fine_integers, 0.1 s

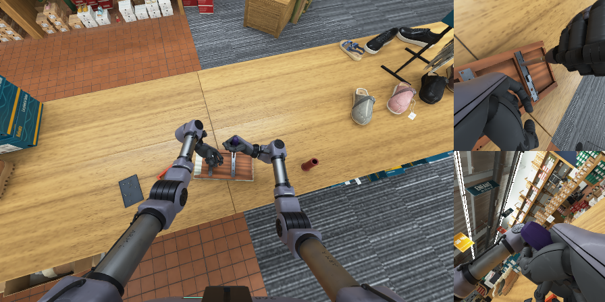R 479 20 980, -45 89 8, 89 44 12, 0, tips 35 64 103, 21 39 66, 5 38 66, -11 33 62, -26 31 59. L 434 41 871, -87 -44 -20, -41 45 79, 3, tips 15 -34 108, 22 -60 109, 5 -43 74, -11 -40 66, -27 -38 60. Base. Head 0 69. Camera 216 0 1645, 36 0 -93, 0 -100 0
47895,1969,97958,-7369,-13897,-9792,0,3487,6379,10266,2131,3889,6635,500,3795,6631,-1079,3350,6238,-2566,3104,5937,43378,4056,87144,11605,-13615,-3467,270,1500,-3378,10805,2202,-5967,10948,500,-4329,7414,-1133,-4034,6583,-2705,-3766,5962,0,0,0,-4,11999

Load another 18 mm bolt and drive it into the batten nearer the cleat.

48001,1969,97624,-7398,-13950,-9768,0,3451,6531,10164,2131,4483,5926,600,4708,5748,-1078,4146,5336,-2765,4002,4676,43403,4055,87154,11599,-13641,-3459,304,1509,-3296,10808,2137,-5980,10943,500,-4330,7425,-1141,-4033,6594,-2714,-3774,5904,-3,6,2,-1,11999
